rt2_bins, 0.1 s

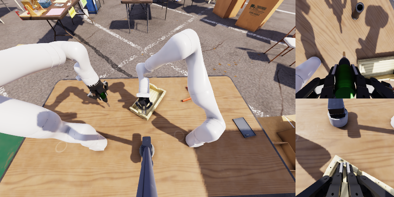R 262 14 857, -57 4 -82, 8 100 -1, 6. L 300 273 1020, 2 -2 -100, 76 -65 3, 34. Camera -90 -2 1573, 54 -2 -84, -3 -100 0

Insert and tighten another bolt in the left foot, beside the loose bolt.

0 128 128 128 128 128 128 236 128 128 128 128 128 128 255
